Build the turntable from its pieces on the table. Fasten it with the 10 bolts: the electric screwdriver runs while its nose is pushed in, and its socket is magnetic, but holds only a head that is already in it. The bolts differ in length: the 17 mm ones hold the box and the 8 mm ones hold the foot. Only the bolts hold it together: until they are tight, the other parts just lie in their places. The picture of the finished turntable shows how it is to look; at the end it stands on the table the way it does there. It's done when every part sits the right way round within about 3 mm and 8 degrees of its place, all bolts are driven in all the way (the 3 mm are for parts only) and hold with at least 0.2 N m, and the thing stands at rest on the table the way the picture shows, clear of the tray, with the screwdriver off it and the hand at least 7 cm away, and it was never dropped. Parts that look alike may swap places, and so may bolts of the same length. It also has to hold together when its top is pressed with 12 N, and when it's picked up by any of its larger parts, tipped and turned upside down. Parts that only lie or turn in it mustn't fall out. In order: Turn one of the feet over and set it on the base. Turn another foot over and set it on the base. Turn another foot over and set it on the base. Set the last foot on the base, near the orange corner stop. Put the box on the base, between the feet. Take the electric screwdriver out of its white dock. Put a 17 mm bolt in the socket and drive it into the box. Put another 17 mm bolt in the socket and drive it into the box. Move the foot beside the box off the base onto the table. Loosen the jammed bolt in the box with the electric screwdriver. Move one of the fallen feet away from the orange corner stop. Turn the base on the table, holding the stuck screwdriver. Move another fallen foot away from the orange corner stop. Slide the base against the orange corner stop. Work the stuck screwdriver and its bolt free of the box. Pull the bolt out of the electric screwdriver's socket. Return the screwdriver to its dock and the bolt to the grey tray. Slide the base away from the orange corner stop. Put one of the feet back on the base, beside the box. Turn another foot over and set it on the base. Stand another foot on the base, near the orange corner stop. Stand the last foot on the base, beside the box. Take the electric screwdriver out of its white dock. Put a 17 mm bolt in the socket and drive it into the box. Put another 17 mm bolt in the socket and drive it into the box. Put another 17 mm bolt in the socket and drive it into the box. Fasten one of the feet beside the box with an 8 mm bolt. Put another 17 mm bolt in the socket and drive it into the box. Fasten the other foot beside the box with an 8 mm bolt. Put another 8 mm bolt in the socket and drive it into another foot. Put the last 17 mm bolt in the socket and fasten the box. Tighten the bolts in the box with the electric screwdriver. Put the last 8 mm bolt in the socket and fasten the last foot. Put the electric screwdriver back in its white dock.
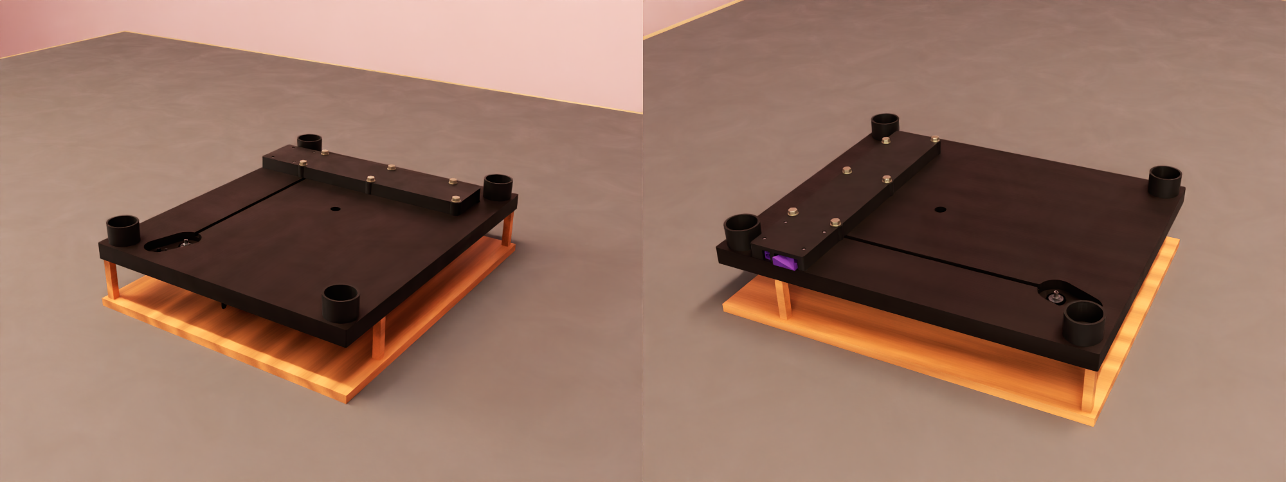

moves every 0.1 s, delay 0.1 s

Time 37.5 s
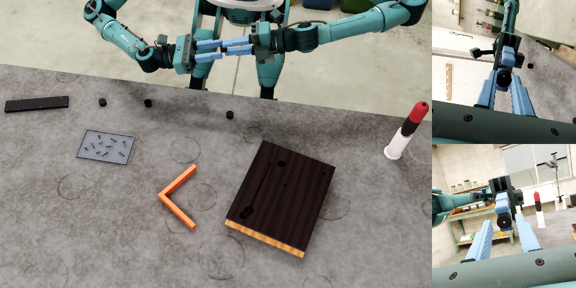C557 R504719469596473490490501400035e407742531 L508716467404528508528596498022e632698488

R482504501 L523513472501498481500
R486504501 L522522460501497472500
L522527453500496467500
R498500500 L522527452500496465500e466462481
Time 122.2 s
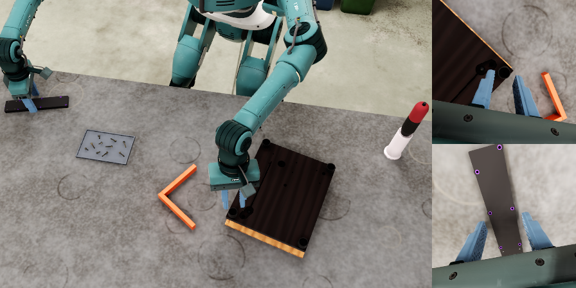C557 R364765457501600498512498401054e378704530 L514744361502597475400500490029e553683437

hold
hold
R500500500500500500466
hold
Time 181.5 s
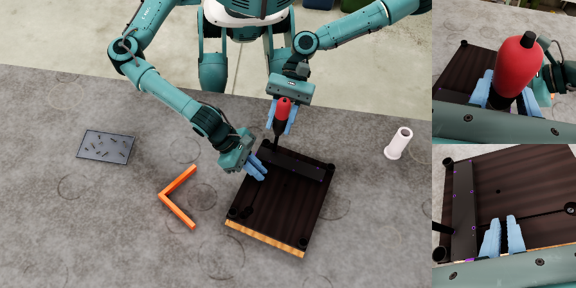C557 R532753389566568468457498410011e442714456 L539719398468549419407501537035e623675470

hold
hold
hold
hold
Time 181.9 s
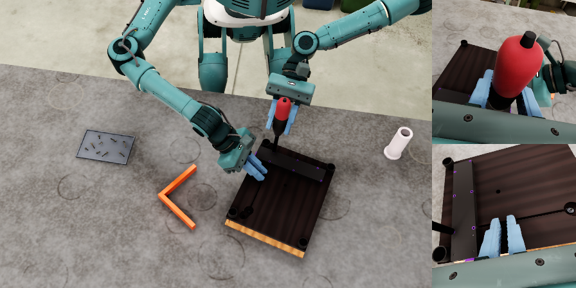C557 R532753389566568468457498410011e442714456 L539719398468549419407501537035e623675470

hold
hold
hold
hold
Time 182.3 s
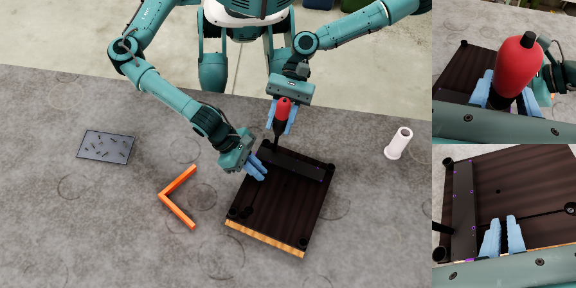C557 R532753389566568468457498410011e442714456 L539719398468549419407501537035e623675470

hold
hold
hold
hold
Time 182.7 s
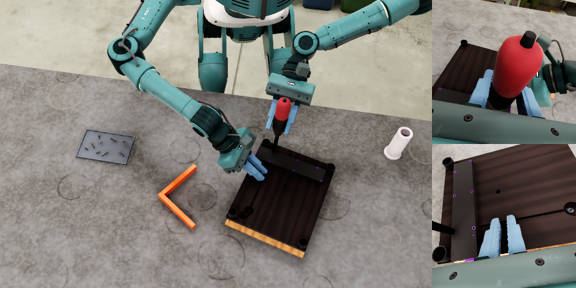C557 R532753389566568468457498410011e442714456 L539719398468549419407501537035e623675470

hold
hold
hold
hold
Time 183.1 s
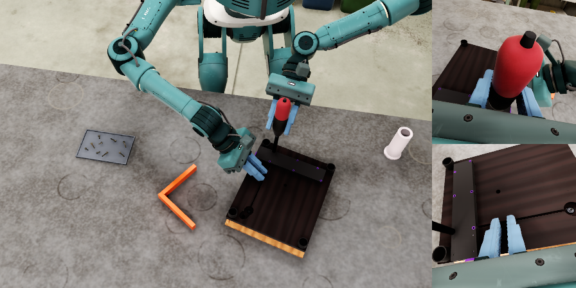C557 R532753389566568468457498410011e442714456 L539719398468549419407501537035e623675470

hold
hold
hold
hold
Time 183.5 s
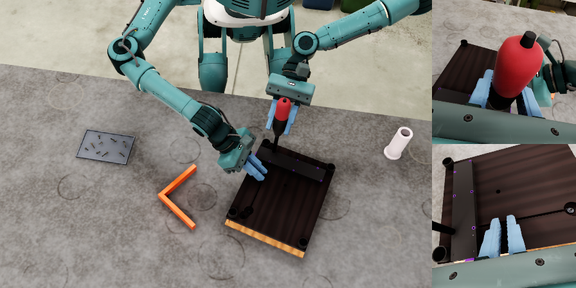C557 R532753389566568468457498410011e442714456 L539720398468549419407501537035e623675470

hold
hold
hold
hold
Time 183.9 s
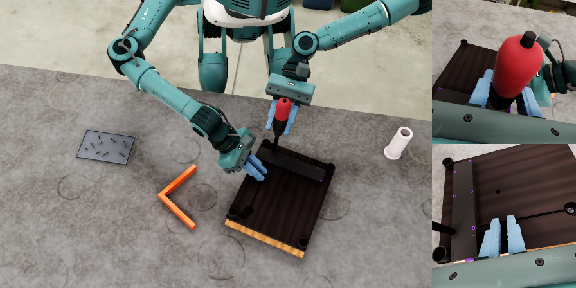C557 R532753389566568468457498410011e442714456 L539720398468549419407501537035e623675470

hold
hold
hold
hold
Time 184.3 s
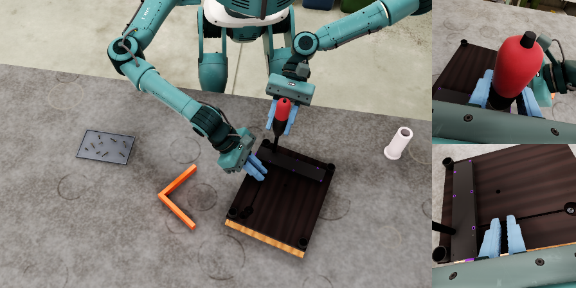C557 R532753389566568468457498410011e442714456 L539720398468549419407501537035e623675470

hold
hold
hold
hold
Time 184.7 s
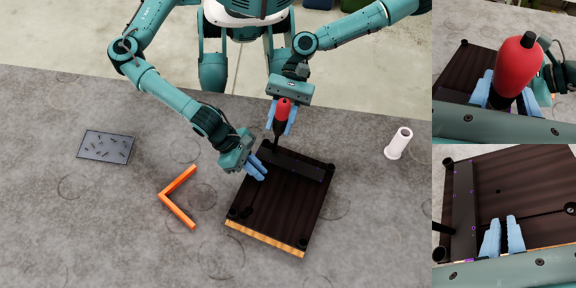C557 R532753389566568468457498410011e442714456 L539720398468549419407501537035e623675470

hold
hold
hold
hold
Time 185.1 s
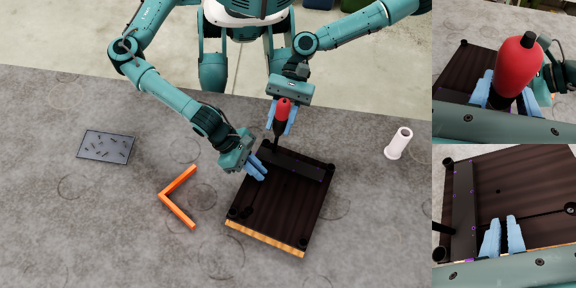C557 R532753389566568468457498410011e442714456 L539720398468549419407501537035e623675470

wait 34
L501502500
L502494500e499491503
R499503501 L502487500
R497494503 L502481499
R490485505501500502500 L501483499
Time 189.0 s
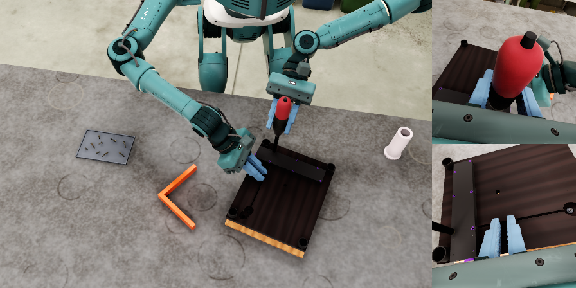C557 R532753389565568468458498409011e442714456 L539718398468550420407501537034e623672471

R480482508501501503500
R469489512503501505500
R457498515505501507500
R449502517505502509500
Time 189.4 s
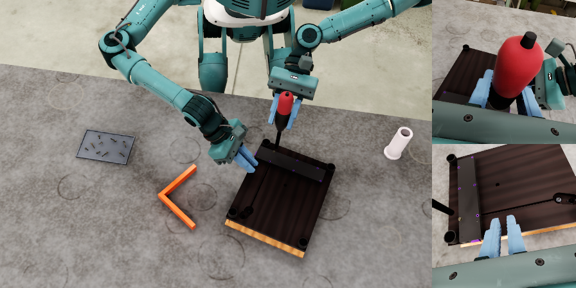C557 R524747392561573469457498410011e436710459 L540713398468550420407501537034e623670472

R447503518506502510500 L499499501
R448503519506502511500
R449505519506502511500
R448506518506502511500
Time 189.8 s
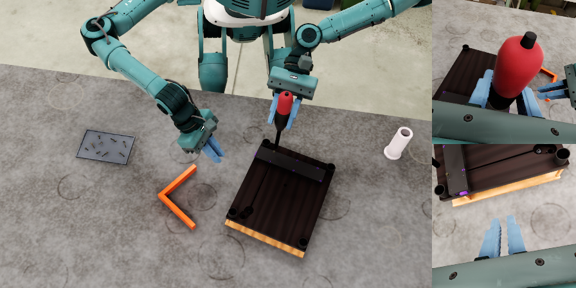C557 R498748401547584474453499412011e421705470 L539713398468550420407501537034e623670472

R448506518506502511500
R447504518506502510500
R447503517507502510500
R448502516506502511500
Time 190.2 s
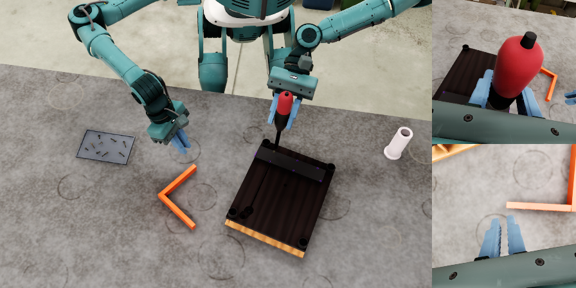C557 R475750409533592481451499413011e413703480 L539713398468550420407501537034e623670472

R447503517506502511500
R448504518506502510500
R448505518506502510500
R447505519506502511500e490494519
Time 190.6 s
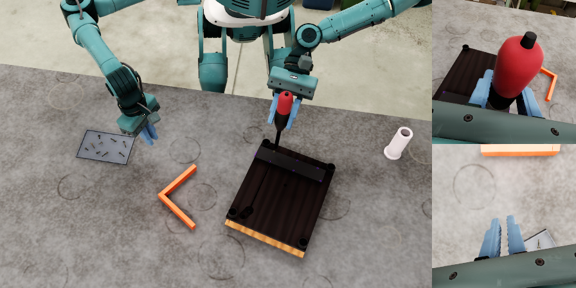C557 R453751417518598488448499414011e407702489 L539713398468550420407501537034e623670472

R447504518506502511500
R452507516506502510500
R463514513504502507500
R476518508502501505500
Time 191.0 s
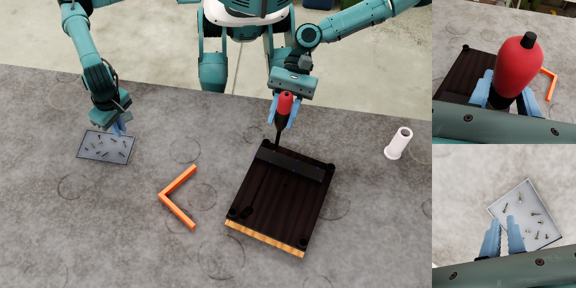C557 R431754424503600497446499416011e404701496 L539714398468550420407501537034e623670472

R489520504
R498517501501500501500
R500509500
hold
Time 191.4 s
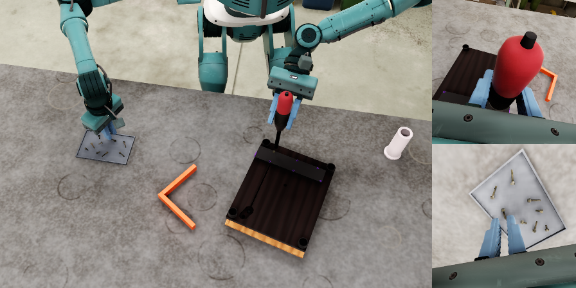C557 R427762426500600499445499416011e404702496 L539713398468550420407501537034e623670472

hold
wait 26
R501501500
R503504498
R504507496
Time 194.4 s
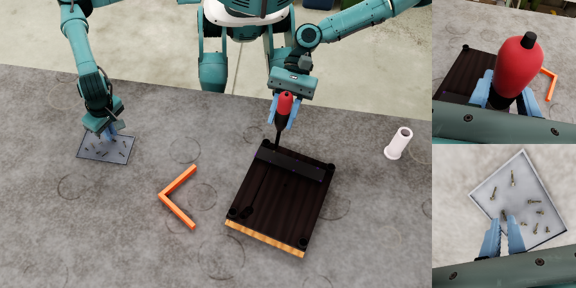C557 R427762426500600498445498416011e404702496 L539713398468550420407501537034e623670472

R503508497
R501507499
R500504500
hold
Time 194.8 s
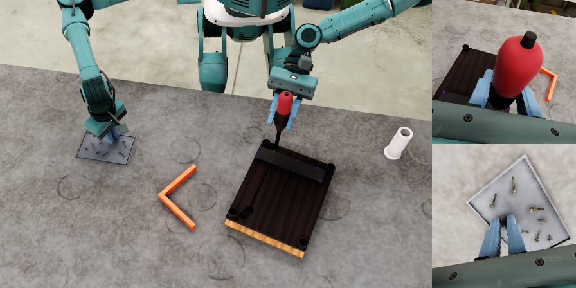C557 R428765425500600498445498416011e405703495 L539713398468550420407501537034e623670472

hold
R500500500500500500495
hold
hold
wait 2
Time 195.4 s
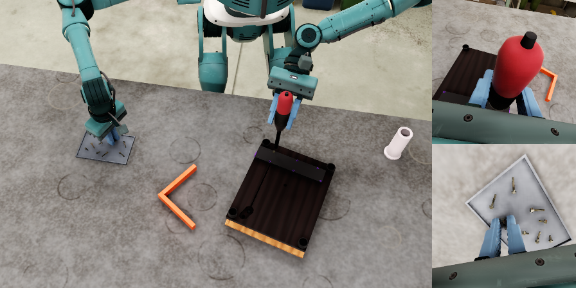C557 R428765425500600498445498416007e405703494 L539713398468550420407501537034e623670472

hold
hold
R499500496
R499500493
R500500495
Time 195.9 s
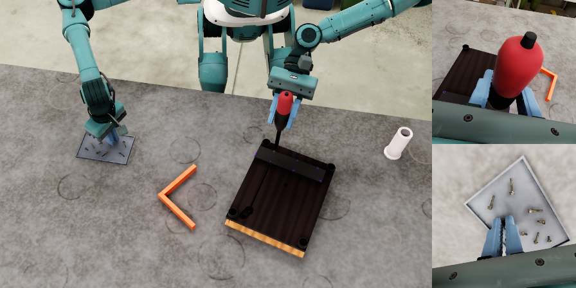C557 R428765423500600499445499416007e405703493 L539713398468550420407501537034e623670472

R500500498500500500505
hold
hold
hold
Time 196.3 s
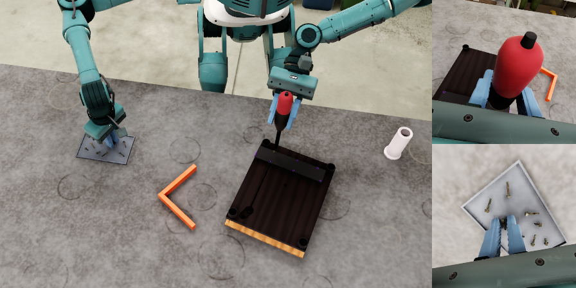C557 R428765422500600499445499416012e406703493 L539713398468550420407501537034e623670472

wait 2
R500499501
R499495501
R498491501
R496490503
R495492504
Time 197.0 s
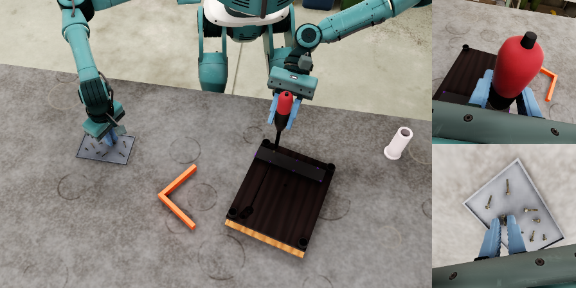C557 R427762423500600499445499416012e405702494 L539713398468550420407501537034e623670472

hold
hold
R500500500500500500503
hold
